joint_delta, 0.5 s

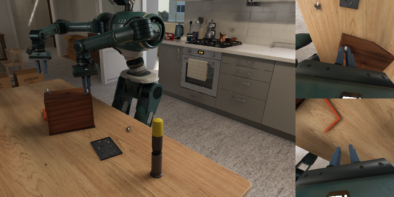R joints 88 52 -93 97 -92 85 -4, 483 -264 225, 1 -1 -100, 76 -65 1, 26. L joints 99 41 -110 110 -88 74 -40, 422 162 211, 0 0 -100, 95 -30 0, 8. Torso joints 450. Base. Camera 895 1104 577, -63 -68 -38, -73 68 1

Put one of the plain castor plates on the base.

L491497497497493492502492 B500500500
